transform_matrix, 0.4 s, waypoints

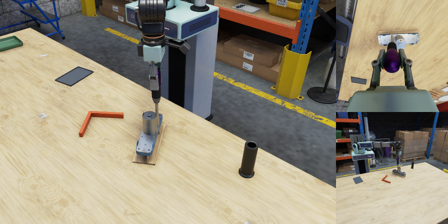R 539 467 221, -1 3 -100, 83 56 1, 34. Base. Camera 1174 1113 753, -59 -56 -58, -68 73 0
matrix: -0.560 0.829 -0.008 0.539 0.828 0.560 0.027 0.467 0.027 0.008 -1.000 0.221; gripper: 0.034
base: 0.000 0.000 0.000

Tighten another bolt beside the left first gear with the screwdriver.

matrix: -0.559 0.829 -0.011 0.539 0.829 0.559 0.025 0.467 0.027 0.005 -1.000 0.227; gripper: 0.000
